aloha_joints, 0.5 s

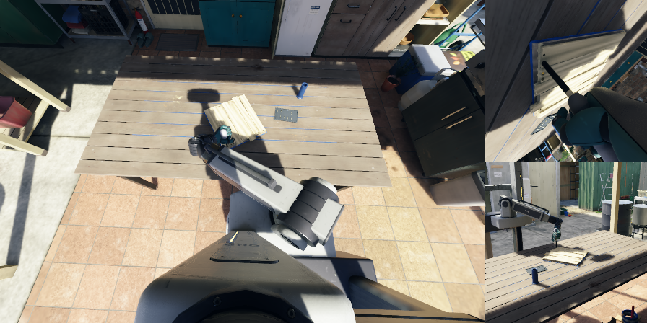R joints -54 68 37 -62 -89 7, 444 221 127, 15 -97 -20, 85 22 -48, 0, tips 36 65 102, 19 31 74, 5 29 74, -8 26 68, -21 28 64. Torso joints 690. Base. Camera 8 174 884, 36 1 -93, 3 -100 0
[-0.945, 1.180, 0.037, -1.084, -1.545, 0.125, 0.00, 0.036, 0.065, 0.102, 0.019, 0.031, 0.074, 0.005, 0.029, 0.074, -0.008, 0.026, 0.068, -0.021, 0.028, 0.064, 0.690, 0.000, 0.000, 0.000]

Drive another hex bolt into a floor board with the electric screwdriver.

[-0.947, 1.188, 0.035, -1.097, -1.552, 0.131, 0.00, 0.033, 0.071, 0.098, 0.019, 0.030, 0.071, 0.005, 0.029, 0.073, -0.007, 0.028, 0.053, -0.017, 0.028, 0.057, 0.690, 0.000, 0.000, 0.000]
